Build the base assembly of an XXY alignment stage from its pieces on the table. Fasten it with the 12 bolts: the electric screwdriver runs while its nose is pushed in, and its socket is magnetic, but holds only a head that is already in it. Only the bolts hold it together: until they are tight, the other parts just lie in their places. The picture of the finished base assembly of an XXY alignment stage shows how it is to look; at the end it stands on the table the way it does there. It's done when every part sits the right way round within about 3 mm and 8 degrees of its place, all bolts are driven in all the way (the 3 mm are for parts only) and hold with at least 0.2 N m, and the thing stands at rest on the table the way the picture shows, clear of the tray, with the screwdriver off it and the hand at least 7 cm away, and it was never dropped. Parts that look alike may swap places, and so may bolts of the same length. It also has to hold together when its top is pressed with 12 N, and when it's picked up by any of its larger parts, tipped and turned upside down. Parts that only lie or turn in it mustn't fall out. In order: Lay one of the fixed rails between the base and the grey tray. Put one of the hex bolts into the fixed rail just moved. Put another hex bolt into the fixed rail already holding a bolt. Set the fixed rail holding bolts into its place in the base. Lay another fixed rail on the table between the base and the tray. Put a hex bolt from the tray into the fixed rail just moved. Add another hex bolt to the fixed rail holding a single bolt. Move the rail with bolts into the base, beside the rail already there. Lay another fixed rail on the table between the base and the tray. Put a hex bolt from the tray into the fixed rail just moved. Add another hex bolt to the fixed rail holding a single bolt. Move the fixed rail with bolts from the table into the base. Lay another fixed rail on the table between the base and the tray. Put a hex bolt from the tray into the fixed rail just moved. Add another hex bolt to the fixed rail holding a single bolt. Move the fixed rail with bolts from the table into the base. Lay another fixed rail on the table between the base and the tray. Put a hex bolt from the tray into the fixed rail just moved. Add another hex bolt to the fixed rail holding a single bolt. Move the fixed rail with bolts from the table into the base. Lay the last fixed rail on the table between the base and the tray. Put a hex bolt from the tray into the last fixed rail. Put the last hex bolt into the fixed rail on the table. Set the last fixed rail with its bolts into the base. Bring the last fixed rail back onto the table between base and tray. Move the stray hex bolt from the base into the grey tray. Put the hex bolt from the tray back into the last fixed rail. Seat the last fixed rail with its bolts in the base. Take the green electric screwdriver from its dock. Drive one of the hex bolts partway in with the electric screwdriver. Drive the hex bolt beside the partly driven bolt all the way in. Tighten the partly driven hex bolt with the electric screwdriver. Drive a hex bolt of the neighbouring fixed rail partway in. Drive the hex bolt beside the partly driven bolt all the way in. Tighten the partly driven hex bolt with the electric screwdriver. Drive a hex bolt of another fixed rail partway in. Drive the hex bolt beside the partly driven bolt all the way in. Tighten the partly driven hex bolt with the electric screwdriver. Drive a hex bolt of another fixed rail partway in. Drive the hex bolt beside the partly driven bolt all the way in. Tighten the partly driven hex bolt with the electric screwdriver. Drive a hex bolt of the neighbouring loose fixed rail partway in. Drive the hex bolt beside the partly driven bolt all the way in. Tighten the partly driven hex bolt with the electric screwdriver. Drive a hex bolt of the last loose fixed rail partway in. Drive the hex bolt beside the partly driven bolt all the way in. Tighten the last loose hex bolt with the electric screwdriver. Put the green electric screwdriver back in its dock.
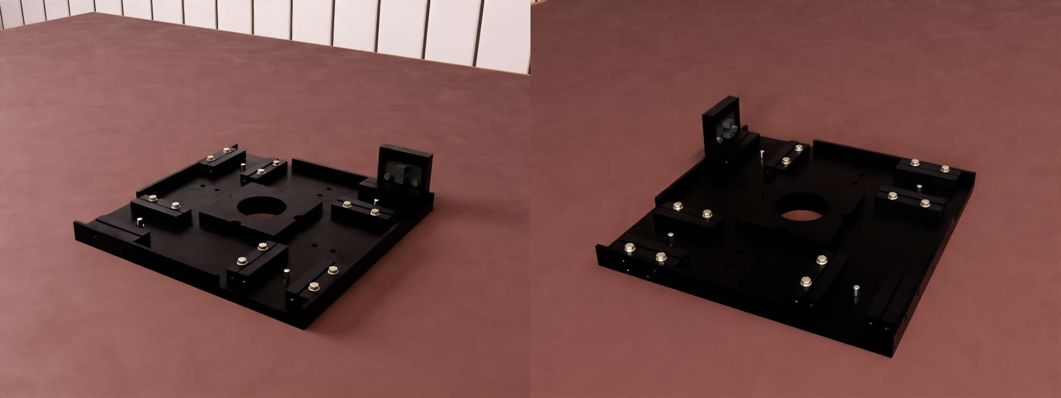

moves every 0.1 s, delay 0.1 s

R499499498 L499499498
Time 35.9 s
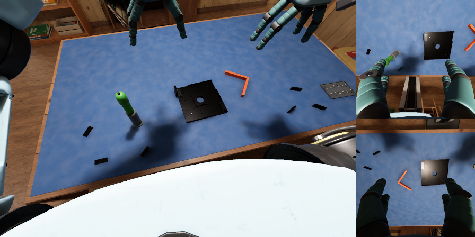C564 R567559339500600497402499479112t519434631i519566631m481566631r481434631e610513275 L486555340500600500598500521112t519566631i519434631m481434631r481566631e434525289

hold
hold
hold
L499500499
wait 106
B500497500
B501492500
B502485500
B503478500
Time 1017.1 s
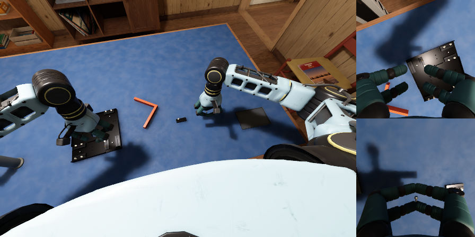C564 R529637322501597477400499491000t519496609i519504609m481504608r481495607e596578295 L424616289497598480401500513026t519521609i519479609m481479609r481521609e373561245

R520500499
R520500499500499500500
R519500499i500495497m500497498
R519499499500499500500i500495496r500503498
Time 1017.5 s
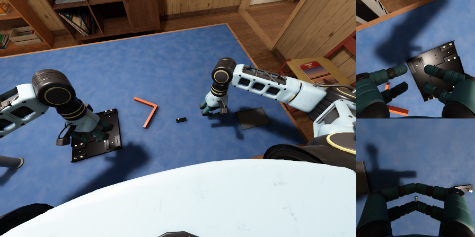C564 R534638322502597477401500490000t519496609i519504609m481504608r481495607e599576293 L424616289497598480401500513026t519521609i519479609m481479609r481521609e373561245

R519499499500499500500t500504497i500494496m500496497
R520499499t500503498i500496497m500498499r500502499
R520499499500499500500
R520499499
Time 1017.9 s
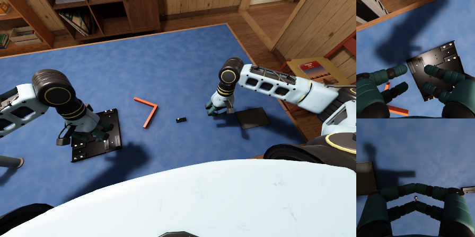C564 R540637322502597477401499489000t519496609i519504609m481504608r481495607e603573290 L424616289497598480401500513026t519521609i519479609m481479609r481521609e373561245

R519499499
R519500499500499500500m500498498
R518500498i500495497m500497498
R518500498500499500500t500504497i500495496m500497497r500503498
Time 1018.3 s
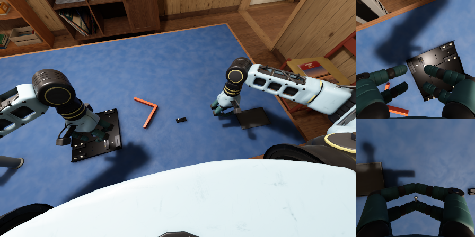C564 R546637322502597477401499488000t519496609i519504609m481504608r481495608e606570287 L424616289497598480401500513026t519521609i519479609m481479609r481521609e373561245

R518500497500499499500i500495497m500498498
R518500498t500503498i500496497r500502499
R518500498
R518500499500499500500
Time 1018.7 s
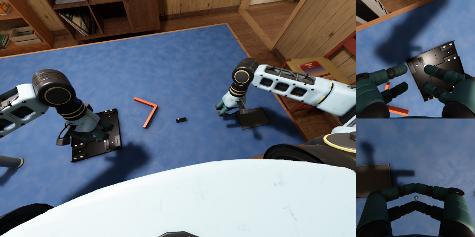C564 R552638321503597477401500487000t519496609i519504609m481504608r481495607e609567285 L424616289497598480401500513026t519521609i519479609m481479609r481521609e373561245

R518500498
R518500498500499500500
R518499499500499500500
R518499499
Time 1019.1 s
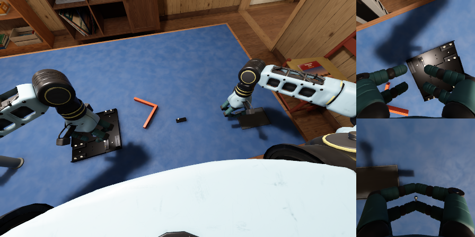C564 R558638321503597477401499486000t519496609i519504609m481504608r481495608e612563282 L424616289497598480401500513026t519521609i519479609m481479609r481521609e373561245

R518499499
R518499499500499500500
R518499499
R518500499
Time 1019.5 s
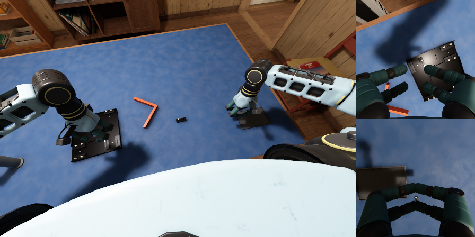C564 R563638321503597477401499485000t519496609i519504609m481504608r481495608e614560279 L424616289497598480401500513026t519521609i519479609m481479609r481521609e373561245

R518500499
R518500499500499500500
R517500498
R517500498
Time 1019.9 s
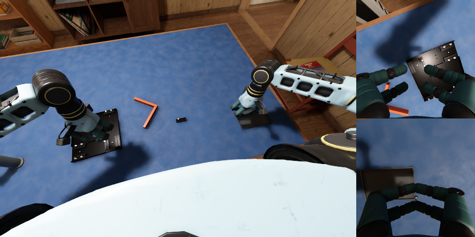C564 R569638321503597477401499484000t519496609i519504609m481504608r481495608e615557277 L424616289497598480401500513026t519521609i519479609m481479609r481521609e373561245

R517501499500499499500
R518501499
R518502499
R518503498500499500500
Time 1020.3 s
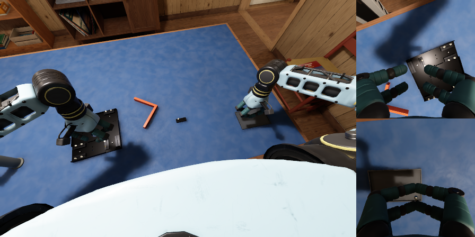C564 R574638321504597477401500484000t519496609i519504609m481504608r481495608e616555275 L424616289497598480401500513026t519521609i519479609m481479609r481521609e373561245

R517504498
R516505499
R515505499
R515505499501499500500
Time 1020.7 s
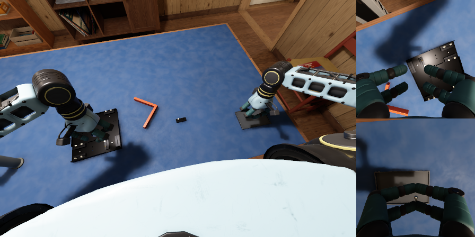C564 R579640320503597477401499483000t519496609i519504609m481504608r481495608e617553274 L424616289497598480401500513026t519521609i519479609m481479609r481521609e373561245

R515505498
R515506498
R514506498t500502498i500497498m500498499r500501499
R512506498
